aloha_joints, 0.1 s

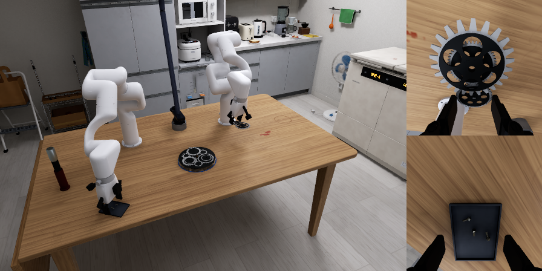R joints -12 33 -6 107 5 40 107, 595 -494 30, 0 0 -100, -79 62 0, 89. L joints 0 -37 7 165 9 65 15, 260 290 124, -22 -4 -97, 24 -97 -1, 56. Camera 1560 -420 902, -80 30 -52, 37 93 -3
[0.007, -0.642, 0.120, 2.882, 0.155, 1.131, 0.262, 0.63, -0.205, 0.569, -0.101, 1.868, 0.088, 0.704, 1.875, 1.00]

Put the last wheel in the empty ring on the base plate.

[0.111, -0.511, 0.216, 2.801, 0.248, 1.072, 0.340, 0.57, -0.206, 0.569, -0.101, 1.868, 0.089, 0.704, 1.875, 1.00]
